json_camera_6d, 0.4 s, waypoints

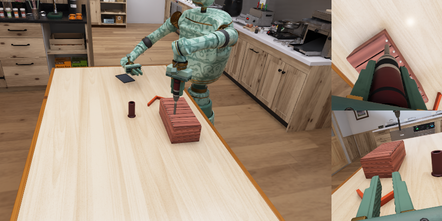R -178 -248 1705, 53 47 -71, -85 21 -49, 18. L 53 -87 1190, -7 86 50, -84 -33 44, 33. Base. Camera 1575, 7 -86 -51
{"right": {"position": [-0.178, -0.248, 1.705], "rotation": [0.076, -0.857, -0.509, -0.846, 0.214, -0.488], "gripper": 0.018}, "left": {"position": [0.053, -0.087, 1.190], "rotation": [-0.542, 0.392, -0.743, -0.837, -0.327, 0.438], "gripper": 0.033}, "base": [0.000, 0.000, 0.000]}

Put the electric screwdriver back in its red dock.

{"right": {"position": [-0.178, -0.249, 1.706], "rotation": [0.077, -0.857, -0.509, -0.846, 0.214, -0.489], "gripper": 0.018}, "left": {"position": [0.053, -0.089, 1.189], "rotation": [-0.542, 0.391, -0.744, -0.837, -0.327, 0.438], "gripper": 0.000}, "base": [0.000, 0.000, -0.033]}
